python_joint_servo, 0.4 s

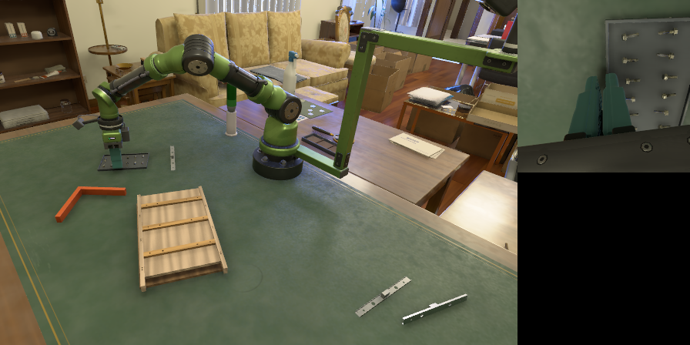R joints 9 54 -44 82 23 69 122, 416 -299 789, 4 -1 -100, -40 -92 -1, 8. Camera 721 629 1331, -60 -60 -53, -73 69 5
arm.servo_j([0.162, 0.943, -0.760, 1.427, 0.401, 1.206, 2.136])
arm.gripper.move(0.008)

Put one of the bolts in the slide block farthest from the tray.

arm.servo_j([0.250, 0.865, -0.613, 1.478, 0.413, 1.078, 1.733])
arm.gripper.move(0.009)
